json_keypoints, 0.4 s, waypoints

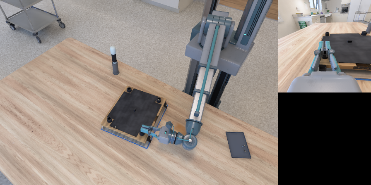R 766 -20 111, 29 -96 0, -96 -29 -2, 5. Base. Camera 1216 299 1032, -52 -40 -76, -59 80 -2
{"arm": {"points": [731.9, 95.0, 111.2, 778.4, -16.3, 111.2, 754.4, -23.5, 110.7]}, "base": [0.0, 0.0, 0.000]}

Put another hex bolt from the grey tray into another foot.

{"arm": {"points": [730.8, 95.4, 101.6, 776.7, -16.1, 101.3, 753.7, -23.0, 100.8]}}
